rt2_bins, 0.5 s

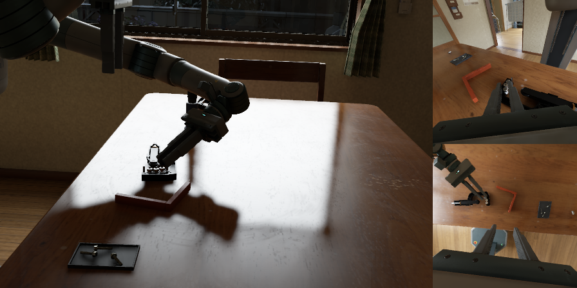R 490 -196 303, -2 0 -100, -6 -100 0, 49. L 584 -62 49, -64 -57 -51, -66 75 0, 18. Base. Camera 748 -1251 490, -3 95 -31, 100 5 4

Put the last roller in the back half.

0 133 78 105 130 150 61 183 119 174 165 140 115 128 219 128 128 128
